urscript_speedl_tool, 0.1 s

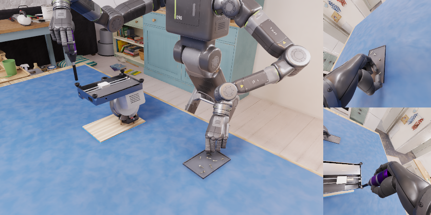R -330 280 940, 2 100 0, 17 -1 -99, 29, tips 16 27 124, 23 71 125, 7 70 125, -10 43 56, -22 42 51. L 181 612 770, -1 100 -3, 36 3 93, 4, tips 17 -33 107, 18 -61 108, 6 -44 75, -10 -40 66, -21 -39 60. Base. Camera 621, 0 49 87, 100 0 0

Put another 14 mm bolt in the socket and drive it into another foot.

speedl(in_tool([0.000, 0.000, 0.000, 0.00, 0.00, 0.00]), a=5) # right
rq_move(220) # right
set_thumb([0.000, 0.000, 0.000]) # right
set_index([0.000, 0.000, 0.000]) # right
set_middle([0.000, 0.000, 0.000]) # right
set_ring([0.000, 0.000, 0.000]) # right
set_little([0.000, 0.000, 0.000]) # right
speedl(in_tool([0.006, 0.000, 0.032, 0.00, 0.00, 0.00]), a=5) # left
rq_move(245) # left
set_thumb([0.000, 0.000, 0.000]) # left
set_index([0.000, 0.000, 0.000]) # left
set_middle([0.000, 0.000, 0.000]) # left
set_ring([0.000, 0.000, 0.000]) # left
set_little([0.000, 0.000, 0.000]) # left
set_base([0.000, 0.000, 0.00])
